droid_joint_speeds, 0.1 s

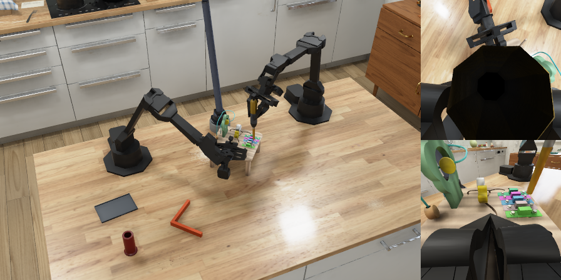R joints 41 31 93 68 82 55, 267 -43 108, -67 63 -39, 68 73 2, 0. L joints 62 9 79 5 66 -10, 281 28 247, 14 -43 -89, -94 -33 1, 28. Camera 1589 -671 1310, -73 28 -63, 37 93 -1

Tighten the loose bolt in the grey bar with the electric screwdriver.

[0.00, 0.00, 0.00, 0.00, 0.00, 0.00, 1.00, 0.00, 0.00, 0.03, 0.00, -0.01, -0.01, 0.66]
